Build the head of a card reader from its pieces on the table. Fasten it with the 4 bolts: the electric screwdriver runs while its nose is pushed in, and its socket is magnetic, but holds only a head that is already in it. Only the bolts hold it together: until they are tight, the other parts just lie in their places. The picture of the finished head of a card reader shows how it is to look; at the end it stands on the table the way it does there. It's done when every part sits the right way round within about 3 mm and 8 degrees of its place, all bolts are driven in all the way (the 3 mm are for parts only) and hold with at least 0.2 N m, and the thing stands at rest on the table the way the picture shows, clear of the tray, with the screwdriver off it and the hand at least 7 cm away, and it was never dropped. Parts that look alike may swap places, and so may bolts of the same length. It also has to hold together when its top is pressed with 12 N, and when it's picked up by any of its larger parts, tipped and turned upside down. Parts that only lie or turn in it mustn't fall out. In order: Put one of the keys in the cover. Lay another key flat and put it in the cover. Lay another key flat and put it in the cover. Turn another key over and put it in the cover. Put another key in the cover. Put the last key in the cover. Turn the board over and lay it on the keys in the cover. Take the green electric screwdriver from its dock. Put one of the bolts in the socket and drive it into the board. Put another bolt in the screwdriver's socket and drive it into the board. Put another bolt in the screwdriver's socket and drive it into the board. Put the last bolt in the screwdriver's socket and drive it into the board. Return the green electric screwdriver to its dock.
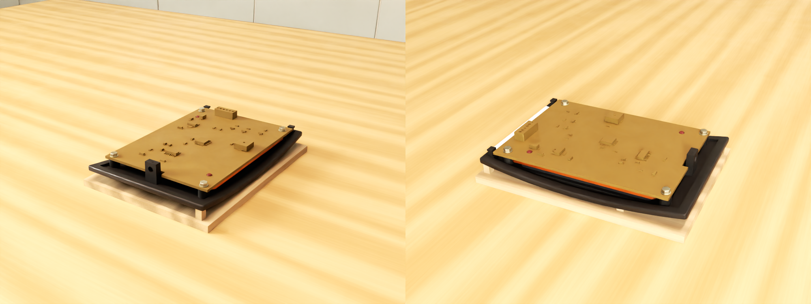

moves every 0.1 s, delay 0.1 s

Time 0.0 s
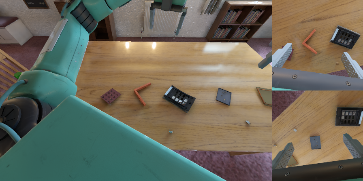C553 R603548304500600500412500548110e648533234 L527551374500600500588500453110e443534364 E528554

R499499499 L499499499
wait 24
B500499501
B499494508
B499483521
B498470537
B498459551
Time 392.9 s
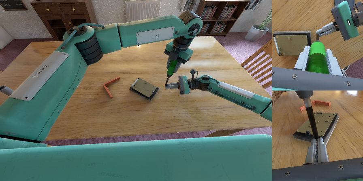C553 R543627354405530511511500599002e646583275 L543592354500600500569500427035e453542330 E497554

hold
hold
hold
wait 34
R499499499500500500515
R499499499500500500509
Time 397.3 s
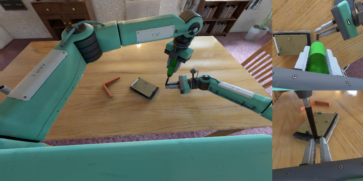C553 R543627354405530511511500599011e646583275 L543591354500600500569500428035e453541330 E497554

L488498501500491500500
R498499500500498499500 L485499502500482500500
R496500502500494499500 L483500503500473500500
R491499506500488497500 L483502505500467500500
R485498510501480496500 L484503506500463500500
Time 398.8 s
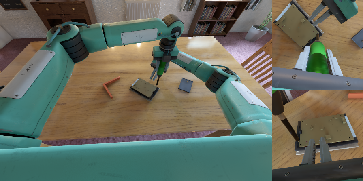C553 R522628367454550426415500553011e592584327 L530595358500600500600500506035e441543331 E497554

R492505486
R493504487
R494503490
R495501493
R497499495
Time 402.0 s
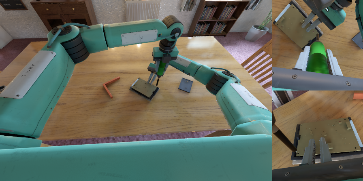C553 R518630361454550426415500553011e594586325 L530597358500600500600500506035e441543331 E497554

L499501499
L499502498
L499503498
L499502498
L499502498
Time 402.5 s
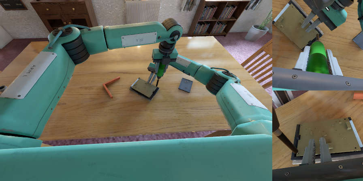C553 R518630361454550426415500553011e594586325 L530599358500600500600500506035e441544331 E497554

L499502499
L499502500
L499502500
L499502499
hold
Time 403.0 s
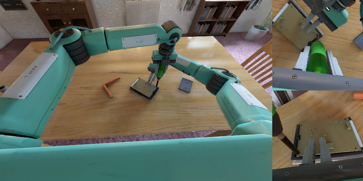C553 R518630361454550426415500553011e594586325 L530601358500600500600500506035e441546332 E497554

L499498499
hold
hold
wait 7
R499500499 L499500499
R499502499 L499502499
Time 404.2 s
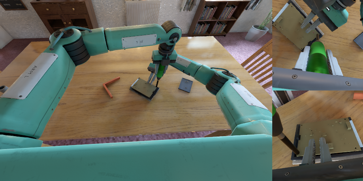C553 R518630362454550427415500553011e594586325 L530601358500600500600500506035e441546332 E497554

R499503499 L499504499
R500503499
R500503499 L499503500
R500503499 L499503499
R499502499 L499503499
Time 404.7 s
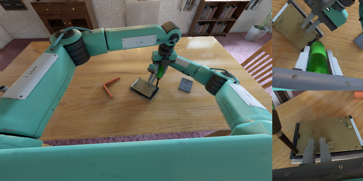C553 R518632362454550426415500553011e593587325 L530602358500600500600500506035e441546332 E497554

R499502499 L499503499
R499503499
L499504500
hold
hold
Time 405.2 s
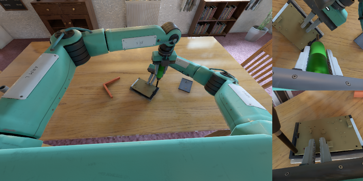C553 R518633362454550426415500553011e593588326 L530602359500600500600500506035e441546332 E497554

hold
hold
Re495513496
R500504498 L499503499
hold
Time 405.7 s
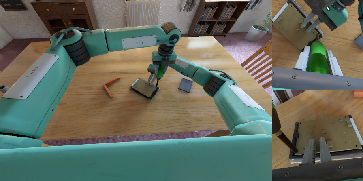C553 R518633362454549426415499553011e592591325 L530602358500600500600500506035e441546332 E497554

hold
L499504500
hold
hold
hold
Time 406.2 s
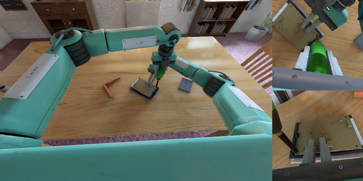C553 R518633362454549426415499553011e592591325 L530602359500600500600500506035e441547332 E497554

hold
L499504499
hold
hold
hold
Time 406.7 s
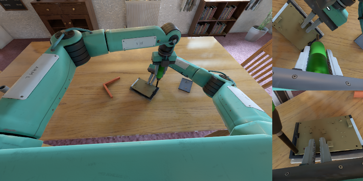C553 R518633362454549426415499553011e592591325 L530603358500600500600500506035e441547332 E497554

hold
hold
L499504500
hold
hold
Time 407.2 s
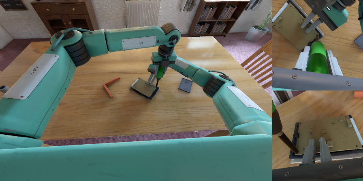C553 R518633362454549426415499553011e592591325 L530603359500600500600500506035e441547332 E497554

hold
hold
hold
L499504499
hold
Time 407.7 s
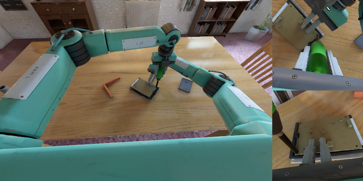C553 R518633362454549426415499553011e592591325 L530603359500600500600500506035e441547332 E497554

hold
hold
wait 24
L499502500
L499499500
L499493500
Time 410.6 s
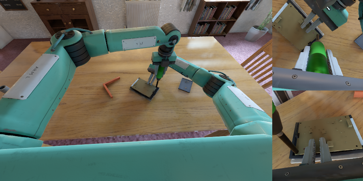C553 R518633362454549426415499553011e592591325 L530603359500600500600500506035e441547332 E497554

L498488500
L498482499
R499504498 L499480498
R499502498 L500483498
R500498498 L500487499
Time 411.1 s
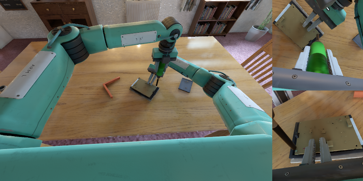C553 R518633362454549426415500553011e592591324 L530596358500600500600500506035e441542332 E497554

R502492498502502498500 L499492499
R504484499503504498500
R512481502505509496500 L499497498
R520483503508515493503
R529487505511521489500
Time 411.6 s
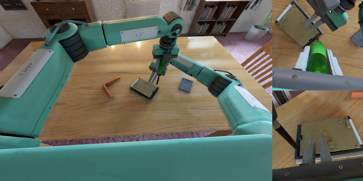C553 R522627362450556434420501561011e604587320 L530593358500600500600500506035e441541331 E497554

R536491506512526487496
R541494508512529484500
R544497508511529482500
R547499509510530481500
R548501509508530481500
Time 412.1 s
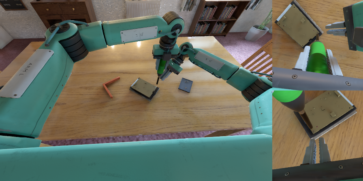C553 R543624367447581475459502591008e629576305 L530593358500600500600500506035e440542331 E497554

R550501509505530479500
R549500507502530479500
R549501505500530478500
R547504504498530478500
R545507503496529480500e501490502
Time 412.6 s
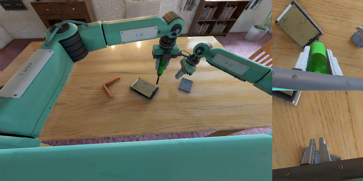C553 R569625371476597502514501599008e639568296 L530593358500600500600500506035e440542331 E497554

R543509503494528481500
R539511501493524483500
R532514498494520486500
R523514497495514490500
R515513498497509494500
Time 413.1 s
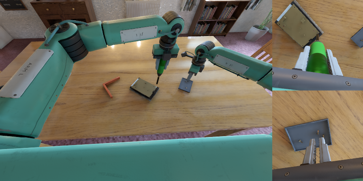C553 R589631372506600496555500583008e638566298 L530593358500600500600500506035e440541331 E497554

R507510499498505497500
R501507500
hold
hold
hold
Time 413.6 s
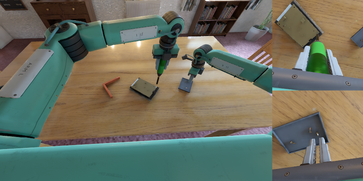C553 R592635372509599493561500580008e637567298 L530593358500600500600500506035e440541331 E497554

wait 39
R500500499
R500502500501501500500
R499503500
R499503500501501500500
R499503500
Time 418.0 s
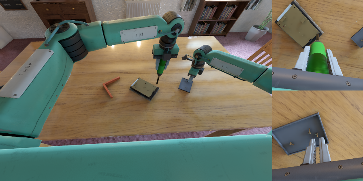C553 R592636372509599494561500579008e637568298 L530593358500600500600500506035e440541331 E497554

R499504500
R498503499
R498503499
R499503500
R499503500
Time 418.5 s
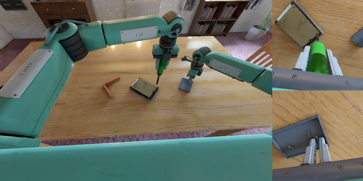C553 R592639373509599494562499579008e636569299 L530593358500600500600500506035e440541331 E497554

R499501499
R499499499
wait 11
R499498498
R500498498
hold
